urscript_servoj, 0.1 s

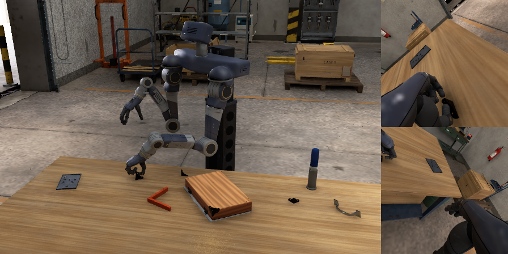R joints 15 5 20 142 21 -114 -22, 321 -283 169, 0 0 -100, 100 0 0, 96, tips 15 -12 123, 21 106 124, 4 106 125, -13 107 122, -28 104 102. L joints -1 21 -8 83 25 -74 -38, 522 72 16, 0 0 -100, -69 72 0, 7, tips 17 -31 106, 18 -62 108, 6 -43 74, -10 -40 66, -21 -39 59. Torso joints 556. Base. Camera 1383 1634 946, -57 -74 -35, -79 62 -1
servoj([0.2698, 0.0842, 0.3476, 2.4762, 0.3624, -1.9841, -0.3792]) # right
rq_move(0) # right
set_thumb([0.015, -0.012, 0.123]) # right
set_index([0.021, 0.106, 0.124]) # right
set_middle([0.004, 0.106, 0.125]) # right
set_ring([-0.013, 0.107, 0.122]) # right
set_little([-0.028, 0.104, 0.102]) # right
servoj([-0.0134, 0.3732, -0.1421, 1.4530, 0.4424, -1.2998, -0.6561]) # left
rq_move(238) # left
set_thumb([0.017, -0.031, 0.106]) # left
set_index([0.018, -0.062, 0.108]) # left
set_middle([0.006, -0.043, 0.074]) # left
set_ring([-0.010, -0.040, 0.066]) # left
set_little([-0.021, -0.039, 0.059]) # left
set_torso([0.556])
set_base([0.000, 0.000, 0.0000])

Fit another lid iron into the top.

rq_move(255) # left
set_thumb([0.017, -0.036, 0.106]) # left
set_index([0.018, -0.058, 0.108]) # left
set_little([-0.021, -0.039, 0.060]) # left
set_base([0.000, 0.000, -0.0001])
